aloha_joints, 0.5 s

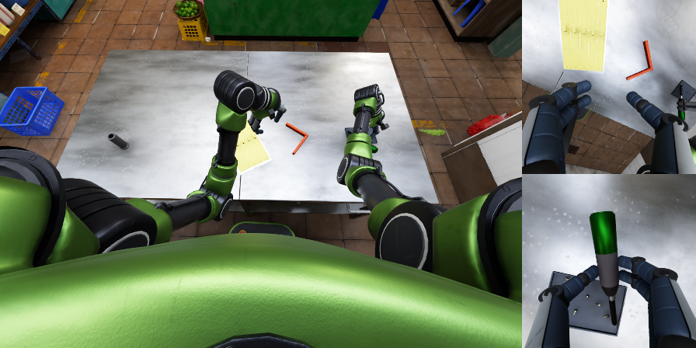R joints 15 34 58 -42 -87 -139, 573 -463 820, -45 -10 -89, -38 92 10, 23, tips 0 -21 144, 12 19 145, -12 19 146. L joints -24 16 132 23 -102 156, 481 1 1050, 17 -7 -98, 50 -86 15, 50, tips 0 34 145, 12 -33 147, -12 -33 147. Torso joints 597. Base. Camera 91 2 1577, 36 2 -93, 6 -100 0
[-0.412, 0.280, 2.305, 0.394, -1.780, 2.721, 0.39, 0.000, 0.034, 0.145, 0.012, -0.033, 0.147, -0.012, -0.033, 0.147, 0.267, 0.595, 1.020, -0.734, -1.527, -2.422, 0.18, 0.000, -0.021, 0.144, 0.012, 0.019, 0.145, -0.012, 0.019, 0.146, 0.597, 0.000, 0.000, 0.000]

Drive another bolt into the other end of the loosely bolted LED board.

[-0.411, 0.279, 2.306, 0.394, -1.780, 2.721, 0.39, 0.000, 0.034, 0.145, 0.012, -0.033, 0.147, -0.012, -0.032, 0.146, 0.248, 0.627, 0.968, -0.735, -1.524, -2.393, 0.07, 0.000, -0.004, 0.138, 0.012, 0.005, 0.140, -0.012, 0.005, 0.140, 0.597, 0.000, 0.000, 0.000]
